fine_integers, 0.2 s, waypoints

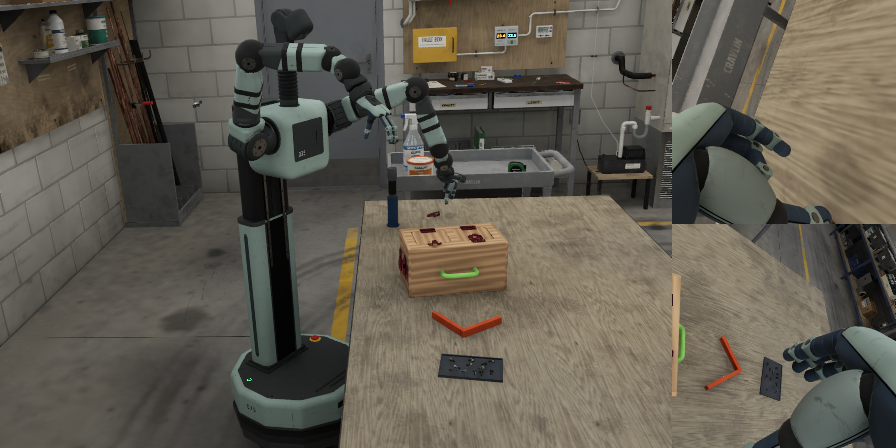R 531 -140 473, 0 0 -100, 100 0 0, 81, tips 13 -10 103, 18 89 104, 3 89 105, -11 90 102. L 349 535 73, -12 -3 -99, 20 -98 0, 31, tips 13 -9 105, 13 -70 105, 5 -37 62, -9 -34 55. Base. Camera 1617 -1601 892, -61 71 -34, 77 64 -5
53056,-14011,47300,-22218,-22203,26,8060,1257,-1028,10332,1774,8899,10427,332,8948,10526,-1053,8990,10218,34884,53520,7286,31069,3159,-1848,3145,1258,-904,10462,1273,-6953,10512,512,-3666,6230,-866,-3406,5514,0,0,0

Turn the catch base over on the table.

53049,-14007,47303,-22217,-22204,28,8060,1252,-1025,10332,1776,8897,10428,329,8946,10527,-1056,8988,10219,32294,52222,5597,30477,5408,-2913,3160,1261,-893,10461,1274,-6974,10512,513,-3668,6242,-866,-3406,5524,-4,5,-1
